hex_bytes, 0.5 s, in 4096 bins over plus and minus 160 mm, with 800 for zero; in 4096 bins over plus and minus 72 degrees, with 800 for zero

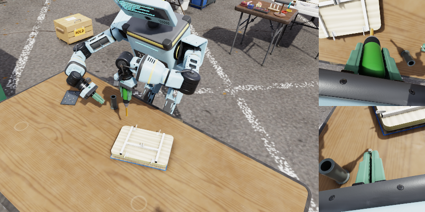R -277 966 1138, 80 52 -31, -30 -9 -95, 3. L -115 797 988, 1 100 1, -82 0 57, 33. Base. Camera 1094, 5 65 76, 100 -7 0

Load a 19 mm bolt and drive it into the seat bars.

8FE85A96A81D889888F27704D607E1800800800CB0800800800
